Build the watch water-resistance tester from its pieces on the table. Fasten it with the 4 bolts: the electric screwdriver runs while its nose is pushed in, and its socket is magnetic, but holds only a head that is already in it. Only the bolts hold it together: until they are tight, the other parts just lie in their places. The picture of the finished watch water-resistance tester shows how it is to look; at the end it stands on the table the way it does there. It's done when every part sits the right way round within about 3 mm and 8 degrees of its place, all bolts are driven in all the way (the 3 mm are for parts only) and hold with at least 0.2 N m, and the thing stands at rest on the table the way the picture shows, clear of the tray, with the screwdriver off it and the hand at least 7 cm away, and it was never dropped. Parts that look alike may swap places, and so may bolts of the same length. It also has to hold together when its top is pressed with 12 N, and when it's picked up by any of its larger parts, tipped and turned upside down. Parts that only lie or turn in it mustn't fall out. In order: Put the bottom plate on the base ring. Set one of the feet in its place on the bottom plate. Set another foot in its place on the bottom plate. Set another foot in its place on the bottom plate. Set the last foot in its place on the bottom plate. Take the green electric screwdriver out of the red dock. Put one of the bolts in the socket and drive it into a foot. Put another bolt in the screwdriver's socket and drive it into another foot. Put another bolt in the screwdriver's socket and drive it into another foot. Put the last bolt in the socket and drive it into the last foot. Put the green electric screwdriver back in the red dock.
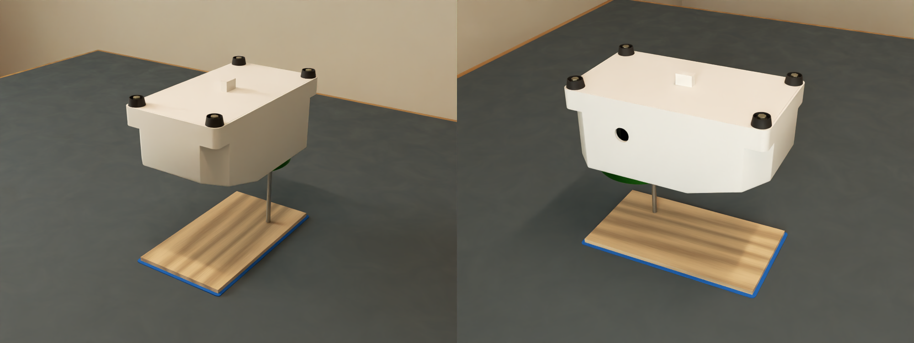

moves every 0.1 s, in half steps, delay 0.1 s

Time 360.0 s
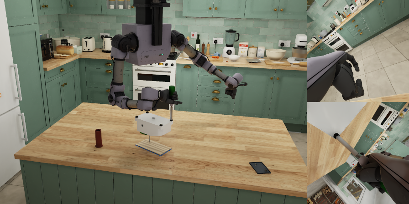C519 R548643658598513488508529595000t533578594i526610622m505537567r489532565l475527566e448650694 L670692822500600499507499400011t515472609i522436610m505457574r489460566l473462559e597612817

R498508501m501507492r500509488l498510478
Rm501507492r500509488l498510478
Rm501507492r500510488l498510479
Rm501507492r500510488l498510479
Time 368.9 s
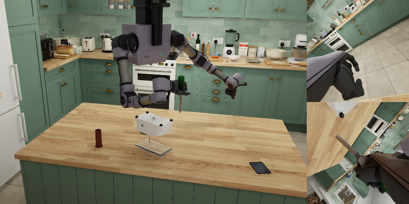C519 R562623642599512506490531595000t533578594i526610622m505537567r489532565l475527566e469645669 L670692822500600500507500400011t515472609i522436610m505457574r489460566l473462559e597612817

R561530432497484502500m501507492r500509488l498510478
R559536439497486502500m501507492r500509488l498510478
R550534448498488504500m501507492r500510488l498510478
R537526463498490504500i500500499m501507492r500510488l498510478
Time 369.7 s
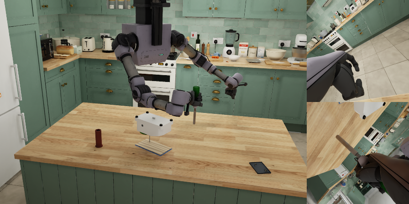C519 R578632625597513522475532591000t533578594i526610621m505537567r489532564l475527566e489629651 L670692822500600500507500400011t515472609i522436610m505457574r489460566l473462559e597612817

Ri500500501m501507492r500510488l498511478
Rm501507492r500510488l498511478
Rm501507492r500510488l498511478 B504495492
Rm501507492r500510488l498511478 B512484477
Rm501507492r500510488l498511478 B522471460
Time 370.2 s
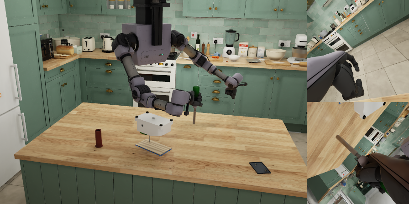C519 R576632624597513520476532592000t533578594i526610622m505537567r489532564l475527566e486629648 L671691819500600500506500400011t515472609i522436610m505457574r489460566l473462559e598612811

Rm501507492r500510488l498511478 B529462447
Rm501507492r500510488l498511478 B534454436
Rm501507492r500510488l498511479 B536451431
Rm501507492r500510488l498511479 B534453434
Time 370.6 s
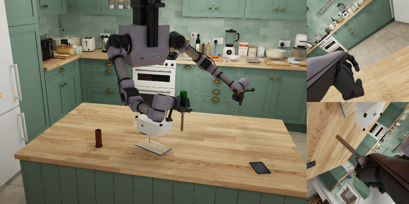C519 R554632596599513507489532594000t533578594i526610622m505537567r489532564l475527566e470629634 L675691777500600500492500400011t515472609i522436610m505457574r489460566l473462559e602612782

Ri500500499m501507492r500510488l498511479 B531456439
Rm501507492r500510488l498511479 B525466452
Rm501507492r500510488l498511479 B517476467
R505500503500500500500m501507492r500510488l498511479 B508489484
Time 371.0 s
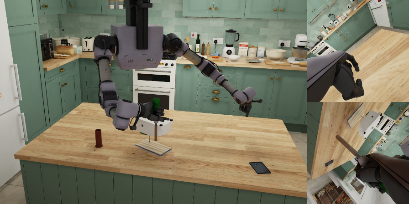C519 R520632565599513490506532595000t533578594i526610621m505537567r489532564l475527566e445629619 L671692722500600500475500403011t515472609i522436610m505457574r489460566l473462559e600612741

Rm501507492r500510488l498511479 B508497489
Ri500500501m501507492r500510488l498511479 B517498481
Rm501507492r500510488l498511479 B532494464
Rm501507492r500510488l498511479 B546490448
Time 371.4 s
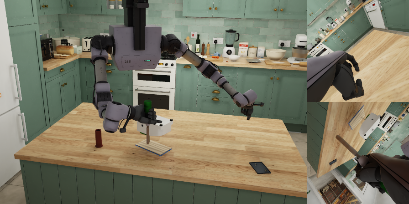C519 R513632560598513485511532594000t533578594i526610621m505537567r489532564l475527566e439629615 L671692709500600500470500405011t515472609i522436610m505457574r489460566l473462559e601612729

Rm501507492r500510488l498511479 B556487438
Rm501507492r500510488l498511479 B559486434
Rm501507492r500510488l498511479 B559485434
Rm501507492r500510488l498511479 B553487440
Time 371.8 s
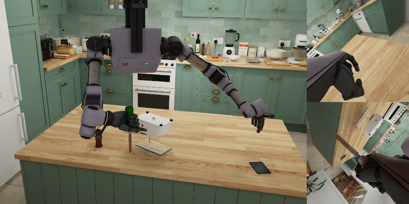C519 R490632533594513468526532591000t533578594i526610622m505537567r489532564l475527566e427629600 L671692653500600500454500411011t515472609i522436610m505457574r489460566l473462559e605612686

Rm501507492r500510488l498511479 B544489450
Ri500500499m501507492r500510488l498511479 B531493465
Rm501507492r500510488l498511479 B516497482
Rm501507492r500510488l498511479
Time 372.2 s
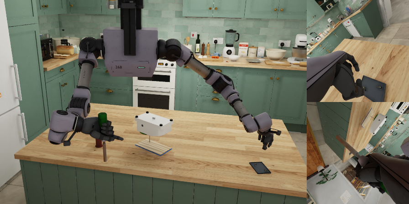C519 R465632512588513455539532586000t533578594i526610622m505537567r489532564l475527566e413629589 L662692604500600500442500419011t515472609i522436610m505457574r489460566l473462559e602612647

Rm501507492r500510488l498511479
Rm501507492r500510488l498511479
Ri500500501m501507492r500510488l498511479
Rm501507492r500510488l498511479
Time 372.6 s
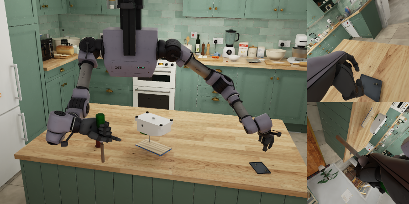C519 R464632512588513454540532586000t533578594i526610621m505537567r489532564l475527566e413629589 L662692603500600500441500419011t515472609i522436610m505457574r489460566l473462559e602612646

Rm501507492r500510488l498511479
Rm501507492r500510488l498511479
Rm501507492r500510488l498511479
Rm501507492r500510488l498511479
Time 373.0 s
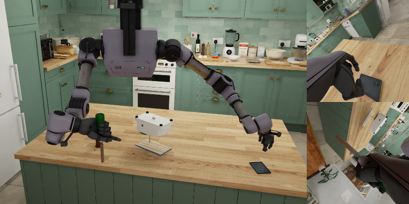C519 R464632512588513454540532586000t533578594i526610622m505537567r489532564l475527566e413629589 L661692603500600500441500419011t515472609i522436610m505457574r489460566l473462559e602612646

Rm501507492r500510488l498511479
R500500500i500500499m501507492r500510488l498511479
R500508500m501507492r500510488l498511479e500510500 L500510500e500510500
R500526500m501507493r500510488l498511479e500526500 L500526500e500526500
R500542500m501507493r500510488l498511479e500544500 L500544500e500544500
R500552500m501507492r500510488l498511479e500554500 L500552500e501552502
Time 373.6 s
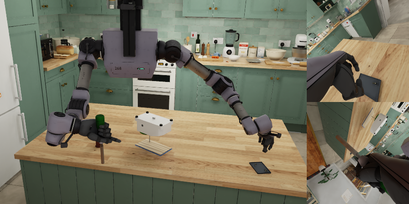C519 R464634512588513454540532586000t533578594i526610621m505537567r489532564l475527566e413631589 L662694603500600500441500419011t515472609i522436610m505457574r489460566l473462559e602615645

R500550500i500500501m501507492r500510488l498511479e499556498 L499552498e501552502
R499546498m501507492r500510488l498511479e499552498 L499548498e504548502
R499534498m501507492r500510488l498511479e500542497 L500538500e505536503
R499516498m501507492r500510488l498511479 L500518500
